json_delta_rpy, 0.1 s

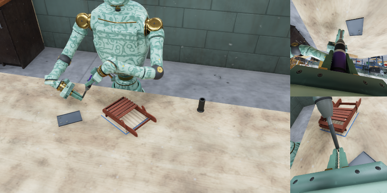R 480 -156 103, -7 80 -60, 100 8 0, 6. L 474 -88 234, 6 -74 -66, 100 8 0, 32. Base. Camera 1659 533 1214, -74 -17 -65, -22 98 0

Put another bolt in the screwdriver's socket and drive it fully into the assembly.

{"right": {"grip": 0.14}, "left": {"grip": 0.00}}
